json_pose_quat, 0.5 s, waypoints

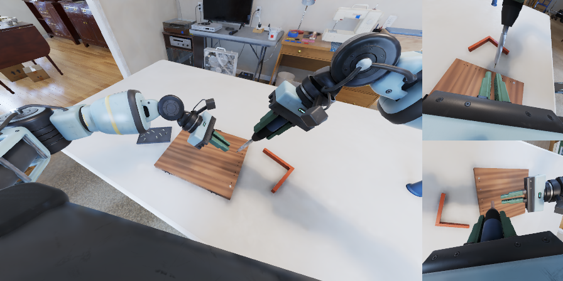R 496 -57 980, 0 45 -89, 0 89 45, 32. L 498 43 880, 0 -79 -61, -100 0 0, 9. Base. Head 14 50. Camera 206 18 1254, 62 16 -77, 24 -97 0
{"right": {"position": [0.496, -0.057, 0.980], "rotation": [0.001, -0.001, 0.973, 0.230], "gripper": 0.032}, "left": {"position": [0.498, 0.043, 0.880], "rotation": [0.311, 0.634, -0.635, 0.313], "gripper": 0.009}, "base": [0.000, 0.000, 0.000], "head": [0.247, 0.874]}

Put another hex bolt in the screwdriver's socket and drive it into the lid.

{"right": {"position": [0.438, -0.009, 0.942], "rotation": [0.001, 0.000, 1.000, 0.021], "gripper": 0.000}, "left": {"position": [0.476, 0.031, 0.820], "rotation": [0.310, 0.631, -0.638, 0.314], "gripper": 0.010}, "head": [0.249, 0.874]}
